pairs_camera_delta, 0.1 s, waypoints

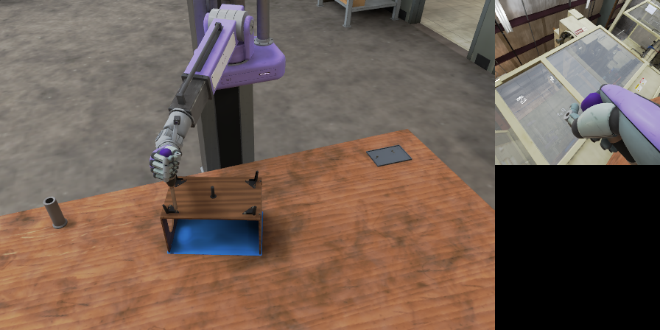R -170 5 1034, 71 33 -62, -69 19 -69, 0, tips 36 65 102, 19 31 74, 5 29 74, -8 26 69, -20 27 68. Base. Camera 1031, -3 -77 -64

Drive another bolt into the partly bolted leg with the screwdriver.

position x=+1 y=+1 z=+1 rotation rx=-0.4 ry=+0.1 rz=-0.2 thumb thumb_x=-1 thumb_y=+3 thumb_z=-2 index index_x=+0 index_y=-1 index_z=-7 middle middle_x=+0 middle_y=+0 middle_z=-2 ring ring_x=+0 ring_y=+3 ring_z=-16 little little_x=+2 little_y=+0 little_z=-14 | base forward=+0 left=+0 turn_left=+0.0
